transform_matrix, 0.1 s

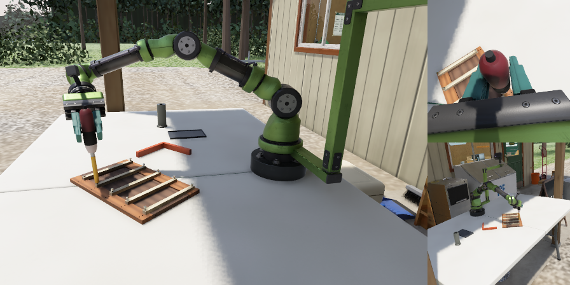R 526 55 160, -17 82 -54, 98 20 -1, 35. Camera 393 787 382, -22 -92 -33, -97 22 2
matrix: -0.095 0.980 -0.175 0.526 0.532 0.198 0.823 0.055 0.841 -0.015 -0.540 0.160; gripper: 0.035

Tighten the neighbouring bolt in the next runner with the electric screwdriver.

matrix: -0.099 0.980 -0.173 0.526 0.532 0.199 0.823 0.055 0.841 -0.011 -0.541 0.156; gripper: 0.025
